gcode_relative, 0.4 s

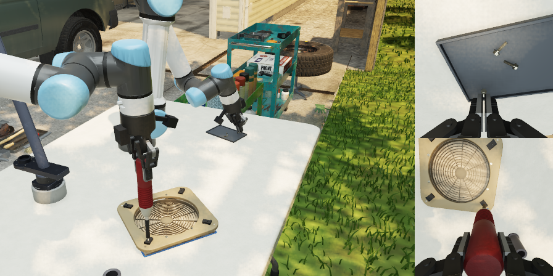R 416 -95 251, 2 3 -100, 85 -53 0, 35. L 404 667 37, 18 33 -93, -88 48 0, 2. Camera 871 -792 732, -35 83 -44, 92 39 1

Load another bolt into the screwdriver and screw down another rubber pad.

T1 G91 G1 X0.0 Y0.0 Z0.0 A0.0 B0.0 C0.0 S25.7
T2 G91 G1 X0.1 Y0.0 Z3.4 A0.0 B0.0 C0.0 S0.0
